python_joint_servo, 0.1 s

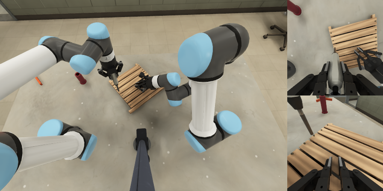R joints 23 31 143 215 57 148, 386 6 52, 30 72 -63, 92 -38 0, 15. L joints 24 -13 120 107 90 46, 352 142 221, 0 -1 -100, 37 -93 1, 27. Camera -97 -3 844, 45 -2 -89, -5 -100 0
right.servo_j([0.405, 0.533, 2.500, 3.748, 1.002, 2.585])
right.gripper.move(0.015)
left.servo_j([0.418, -0.227, 2.098, 1.876, 1.562, 0.802])
left.gripper.move(0.027)

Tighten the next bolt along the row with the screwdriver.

right.servo_j([0.409, 0.540, 2.497, 3.746, 1.011, 2.584])
left.servo_j([0.417, -0.225, 2.097, 1.877, 1.562, 0.801])
left.gripper.move(0.017)
